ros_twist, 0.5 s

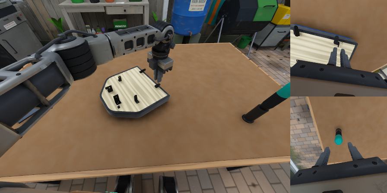R 415 -470 288, 0 1 -100, 97 24 0, 58. L 536 -28 123, 0 -1 -100, -77 -64 1, 12. Base. Head 4 50. Camera 117 5 485, 64 4 -77, 7 -100 0

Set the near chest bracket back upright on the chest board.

right_twist: {linear: {x: 0.000, y: 0.000, z: 0.000}, angular: {x: 0.00, y: 0.00, z: 0.00}}
right_gripper: {position: 0.058}
left_twist: {linear: {x: 0.000, y: -0.001, z: -0.009}, angular: {x: 0.01, y: 0.01, z: 0.00}}
left_gripper: {position: 0.012}
cmd_vel: {linear: {x: 0.000, y: 0.000}, angular: {z: 0.000}}
head: {pan: 0.00, tilt: 0.00}
